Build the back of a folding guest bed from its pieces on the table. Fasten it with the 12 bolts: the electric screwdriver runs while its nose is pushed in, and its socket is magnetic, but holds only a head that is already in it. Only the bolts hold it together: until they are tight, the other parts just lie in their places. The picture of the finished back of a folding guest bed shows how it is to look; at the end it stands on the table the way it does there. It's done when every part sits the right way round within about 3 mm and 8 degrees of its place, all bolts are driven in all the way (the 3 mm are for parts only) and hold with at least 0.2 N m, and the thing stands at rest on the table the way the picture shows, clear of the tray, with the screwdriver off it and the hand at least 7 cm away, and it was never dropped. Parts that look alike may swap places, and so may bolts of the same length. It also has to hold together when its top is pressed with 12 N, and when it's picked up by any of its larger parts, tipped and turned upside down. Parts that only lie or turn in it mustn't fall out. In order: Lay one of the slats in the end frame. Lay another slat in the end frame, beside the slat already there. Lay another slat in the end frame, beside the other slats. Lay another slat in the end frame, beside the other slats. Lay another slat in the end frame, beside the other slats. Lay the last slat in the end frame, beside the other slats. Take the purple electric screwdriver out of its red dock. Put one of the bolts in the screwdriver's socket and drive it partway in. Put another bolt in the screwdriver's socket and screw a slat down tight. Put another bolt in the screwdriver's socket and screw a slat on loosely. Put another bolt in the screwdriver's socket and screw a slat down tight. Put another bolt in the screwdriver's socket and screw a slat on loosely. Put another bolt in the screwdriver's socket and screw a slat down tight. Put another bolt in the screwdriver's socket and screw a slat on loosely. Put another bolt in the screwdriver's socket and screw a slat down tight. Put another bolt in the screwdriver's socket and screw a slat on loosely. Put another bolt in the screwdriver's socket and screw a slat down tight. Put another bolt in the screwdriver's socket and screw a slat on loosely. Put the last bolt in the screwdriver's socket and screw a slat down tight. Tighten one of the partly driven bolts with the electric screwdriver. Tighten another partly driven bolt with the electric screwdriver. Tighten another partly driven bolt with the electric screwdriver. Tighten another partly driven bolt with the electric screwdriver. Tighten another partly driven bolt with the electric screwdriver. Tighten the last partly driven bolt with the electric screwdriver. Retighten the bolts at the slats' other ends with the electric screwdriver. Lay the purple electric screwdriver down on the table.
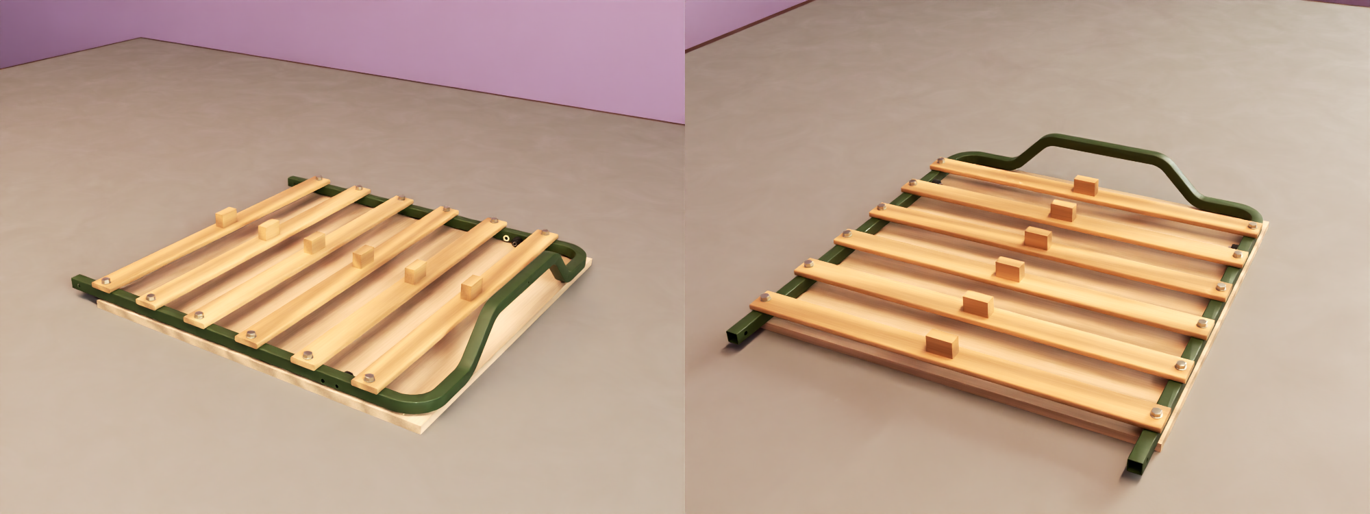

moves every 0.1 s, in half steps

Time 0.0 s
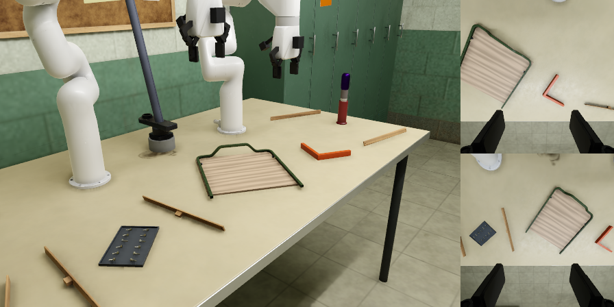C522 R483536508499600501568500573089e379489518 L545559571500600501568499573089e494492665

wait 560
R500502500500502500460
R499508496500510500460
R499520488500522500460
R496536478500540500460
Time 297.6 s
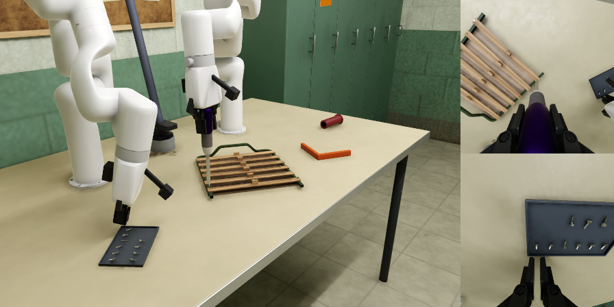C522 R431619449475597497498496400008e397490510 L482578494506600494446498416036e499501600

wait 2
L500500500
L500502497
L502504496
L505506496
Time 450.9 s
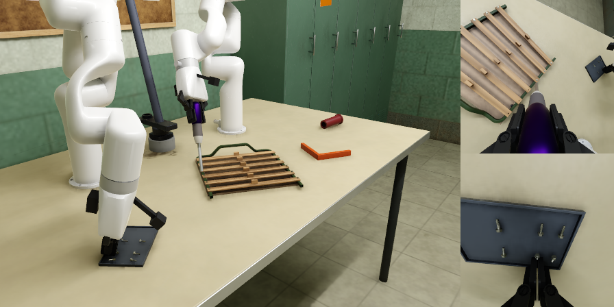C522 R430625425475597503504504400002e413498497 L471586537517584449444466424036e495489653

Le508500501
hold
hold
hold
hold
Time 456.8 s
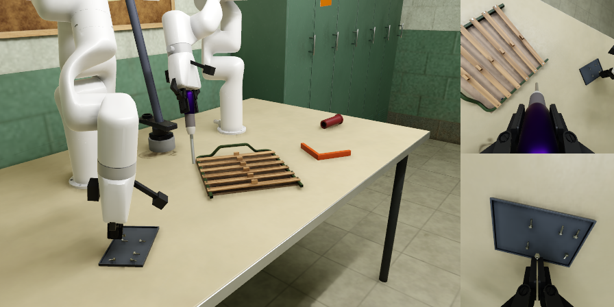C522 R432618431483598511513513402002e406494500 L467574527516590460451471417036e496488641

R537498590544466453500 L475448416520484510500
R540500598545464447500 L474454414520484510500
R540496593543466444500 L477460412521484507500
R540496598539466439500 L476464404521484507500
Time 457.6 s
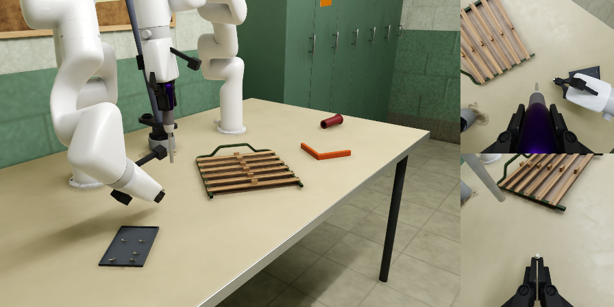C522 R449617470535569563574521436002e403495496 L457561492511599493474496404036e486508594

R528492572521486446500 L497522477503496500500
R520494555515490461500 L500518490
R510498535509494475500 L502512496
R503500513504498489500
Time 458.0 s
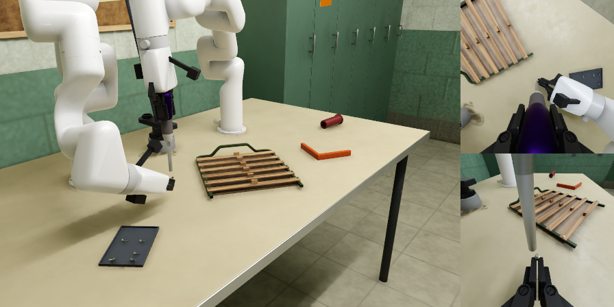C522 R454616484549545575584500446002e405497491 L456567487511599496477498403036e485511590

hold
hold
hold
hold
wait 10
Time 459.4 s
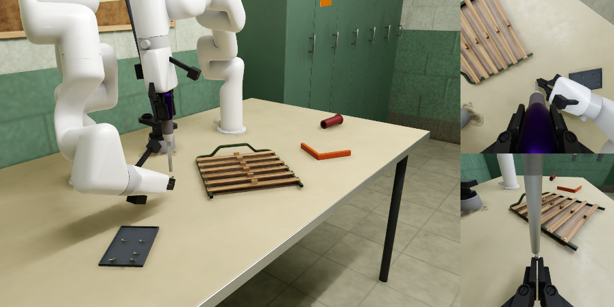C522 R454616485549543576584500446002e405498491 L457566487511599495477498403036e485511590

L500504500
L501508502
L504514502
L505514504
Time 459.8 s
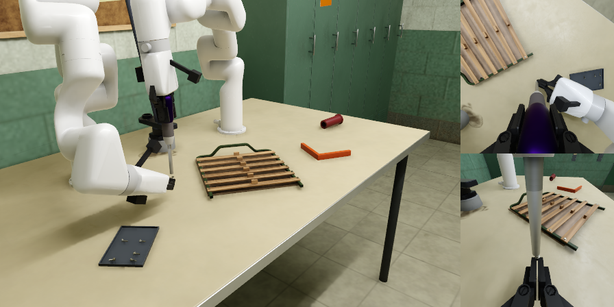C522 R454616485549543576584500446002e405498491 L457568488511599495477498403036e486511591

R500498500 L502514503
L500510500
L499504498
L500506500
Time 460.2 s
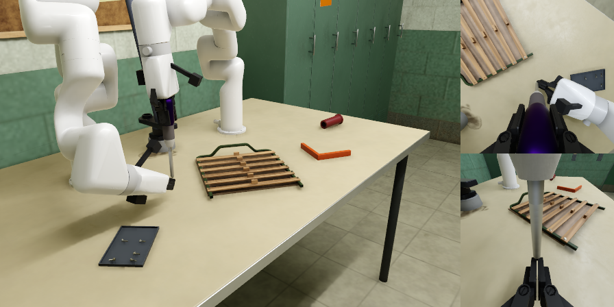C522 R454616484549544575584500446002e405498491 L457570488511599495477498403036e486510591

hold
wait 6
L501502502
L502500503
hold
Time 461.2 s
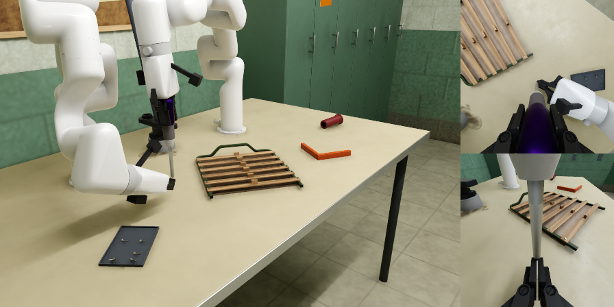C522 R454616485549544575584500446002e405498491 L457570488511599495477497403036e486510591

hold
hold
R500500497
L497500500
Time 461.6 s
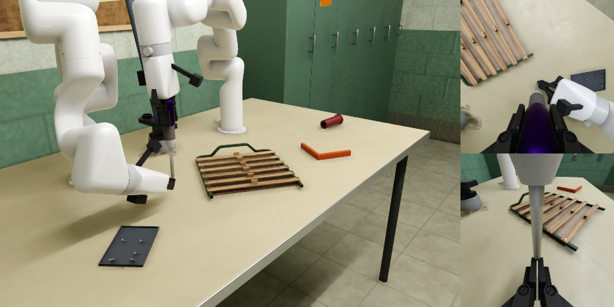C522 R455616485549544576584500446002e405498491 L458571488511599495477497403036e486510592

hold
L498498501
hold
hold
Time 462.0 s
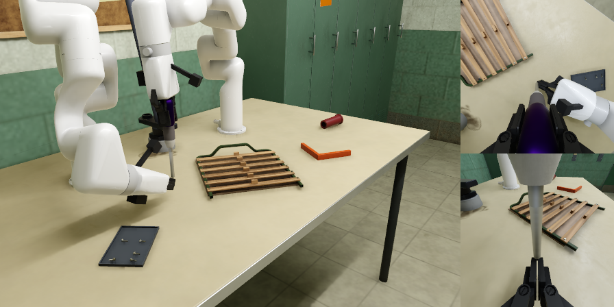C522 R455616484549544576584500446002e405498491 L457571488511599495477497403036e486510592

hold
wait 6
R500500500500500500514
R500500500500500500509
hold
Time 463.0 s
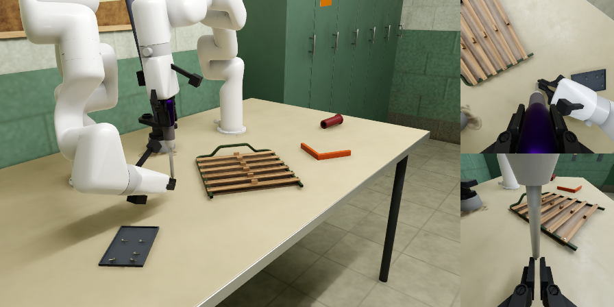C522 R455616484549544576584500446012e405498491 L457571488511599495476498403036e486510591

hold
hold
hold
hold
R497500500
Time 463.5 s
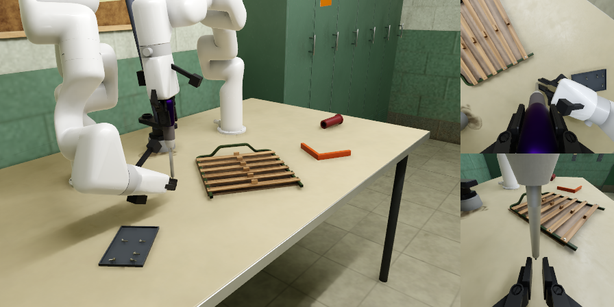C522 R455616484549544576584500446015e405498491 L457571488511599495477498403036e486510591

R495498496 L500496500
R489494486 L503490500
R486490473498502504500 L506480501
R480488455493506518500 L519476511500502500500
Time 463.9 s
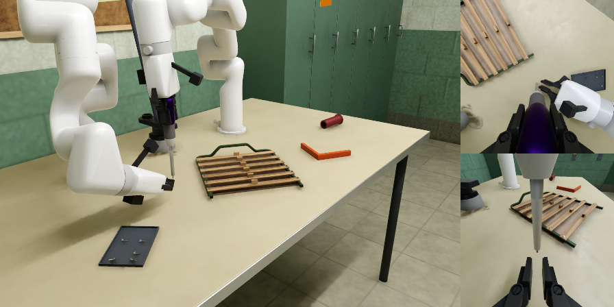C522 R453615482549544575584500446015e404497491 L458570488511599495476498403036e486510591

R476490440490508530494 L534478524500504500500
R476496423483514546500 L555488538501506502500
R473502412477520558500 L572496550501510502500
R473502407472524565500 L585502558500510500500
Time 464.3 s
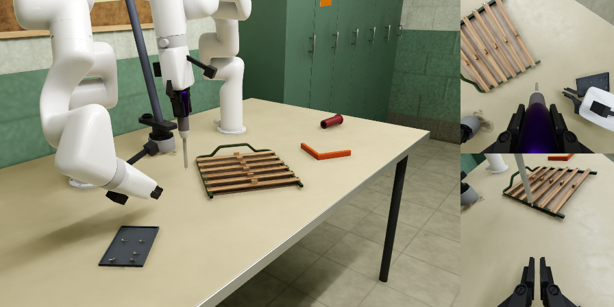C522 R447613466539566565574519436008e401494496 L469567495510599495472498404036e492501601

R468506403467528566500 L588506561500510500500
R470506406465532563500 L587506559500510500500
R468506406462536562500 L589506563500510500500
R472504408459536557500 L588504561501510502500
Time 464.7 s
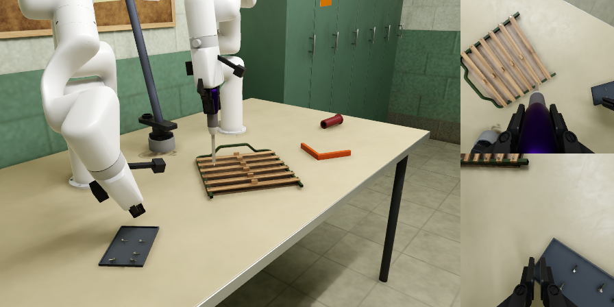C522 R439614447514590540544531416008e401493500 L488568508510599494465498407036e497493616

R473504407453538554500 L589504563502510499500
R470506409452538550500 L591506561502510499500
R473508412453536544500e536510497 L587504559500510500500
R475512426459530535500 L593504562500510500500
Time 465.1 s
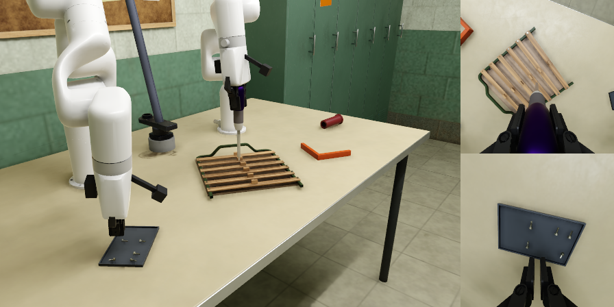C522 R434615430489599513514515402008e406494500 L504570519510599493458498409036e499489629

R482516448470522523500 L592504563501510502500
R485518468481512515500 L589506563502510499500
R490518487491504507500 L591506566502510499500
R495512496 L586512562500510500500
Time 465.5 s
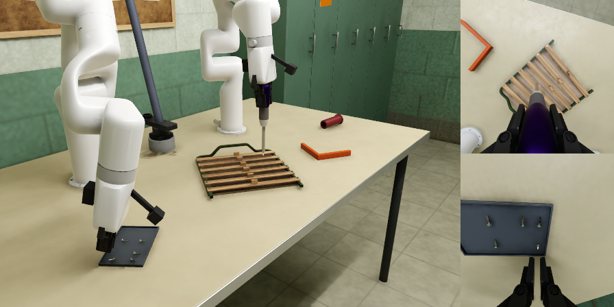C522 R430619420475597498499497400008e411497498 L526571534509599493451499413036e499488640

L576514552500508500500
L552520538500506500500
L537520525500504500500
L520518512
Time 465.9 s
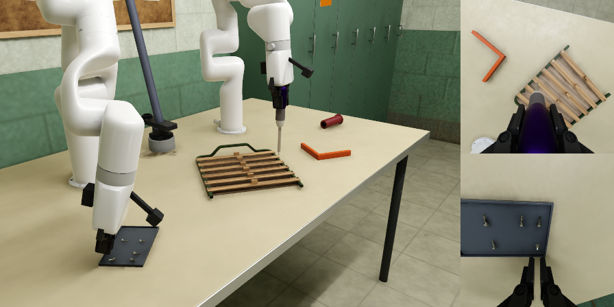C522 R430619420475597497499497400008e411497498 L538576542508599492446498416036e499488644

L510516503
L500510500
L499502498
hold
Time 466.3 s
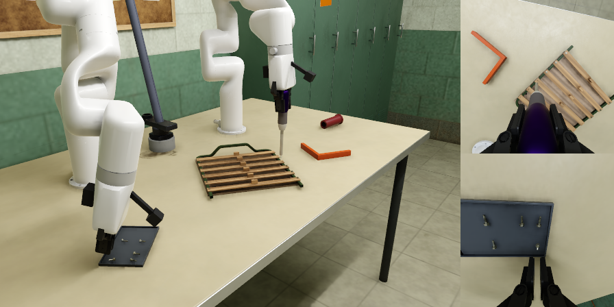C522 R430619420475597497499497400008e411497498 L540578543508599493446498416036e499488643

hold
hold
hold
hold
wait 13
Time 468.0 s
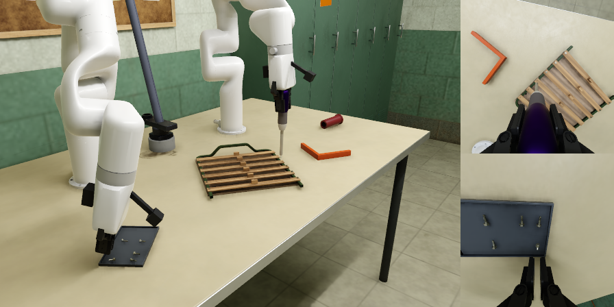C522 R430619420475597497499497400008e411497498 L540578543508599493446498416036e499488643

hold
hold
hold
hold
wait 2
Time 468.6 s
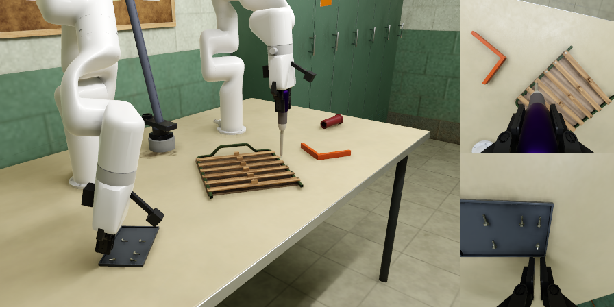C522 R430619420475597497499497400008e411497498 L540578543508599493446498416036e499488643

hold
hold
hold
hold
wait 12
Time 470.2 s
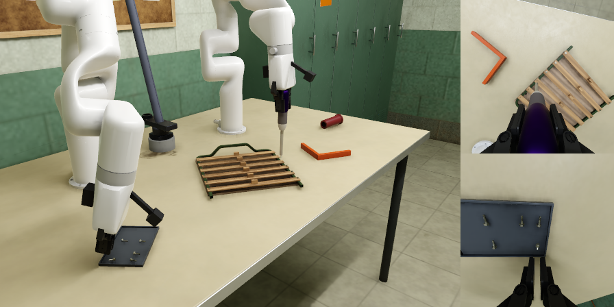C522 R430619420475597497499497400008e411497498 L540578543508599493446498416036e499488643

hold
hold
hold
hold
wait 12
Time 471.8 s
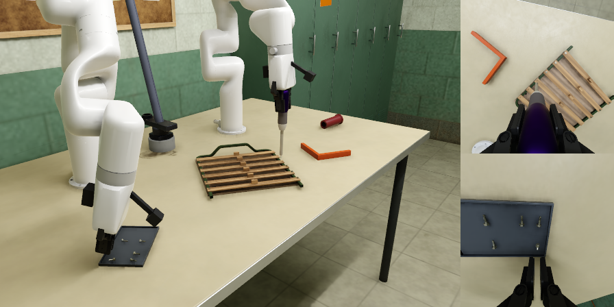C522 R430619420475597497499497400008e411497498 L540578543508599493446498416036e499488643

hold
hold
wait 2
L502502499
L502504496
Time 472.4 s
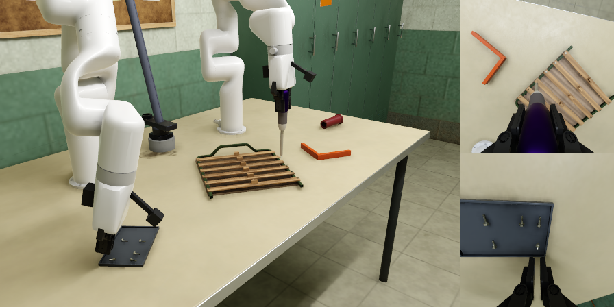C522 R430619420475597497499497400008e411497498 L540578543508599492446498416036e499488643

L503508498
L503508498
L503508498
L502506499
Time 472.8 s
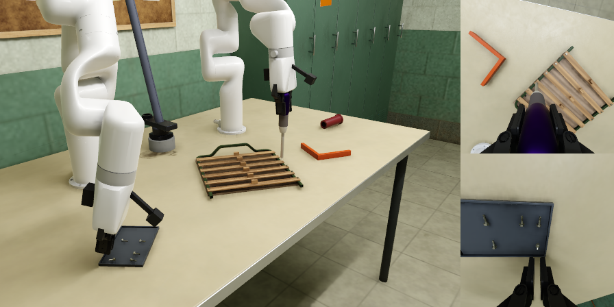C522 R430619420475597497499497400008e411497498 L540580542508599493446498416036e500488641

L500502500
hold
L500500500
hold
L500498500500502500500
